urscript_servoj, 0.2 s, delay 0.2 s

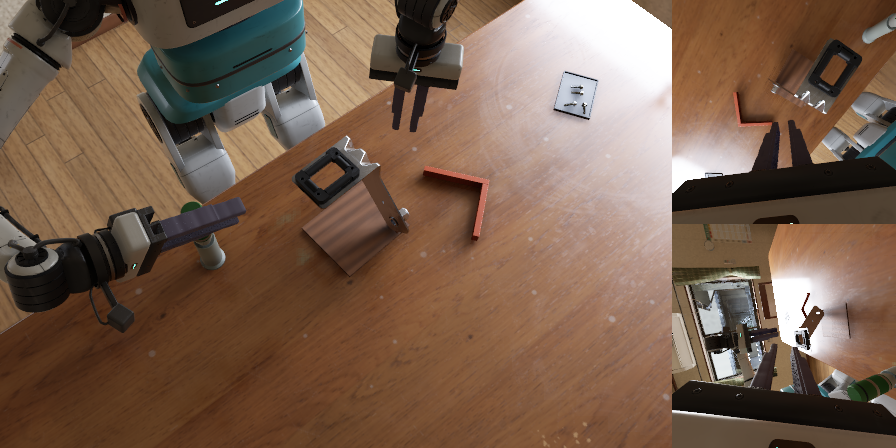R joints 47 64 -32 94 -42 80 -141, 447 -201 1076, 0 94 -33, -27 -32 -91, 25. L joints 98 36 -81 106 -79 101 29, 418 133 1008, -1 -1 -100, -68 -73 1, 17. Torso joints 336. Base. Camera 868 -302 1828, -38 25 -89, 55 83 0
servoj([0.8169, 1.1157, -0.5570, 1.6422, -0.7273, 1.3950, -2.4602]) # right
rq_move(205) # right
servoj([1.7175, 0.6284, -1.4078, 1.8543, -1.3784, 1.7658, 0.5055]) # left
rq_move(221) # left
set_torso([0.336])
set_base([0.000, 0.000, 0.0000])

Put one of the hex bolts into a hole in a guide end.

servoj([0.8189, 1.1158, -0.5580, 1.6428, -0.7284, 1.3961, -2.4573]) # right
servoj([1.6612, 0.8815, -1.4318, 1.9143, -1.4423, 1.7432, 0.6198]) # left
set_base([0.000, 0.000, 0.0004])
